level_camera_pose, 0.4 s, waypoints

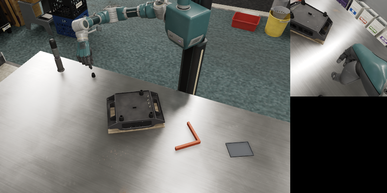R -302 857 1105, 17 98 -4, 2 -4 -100, 17, tips 15 25 124, 15 69 125, 7 44 74, -10 40 66, -21 39 59. Base. Camera 1010, 0 71 70, 100 -1 0
R424714526517598496502496400017t500500500i500500500m500500500r500500500l500500500 B500500500

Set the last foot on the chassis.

R415721543504600499510499401017
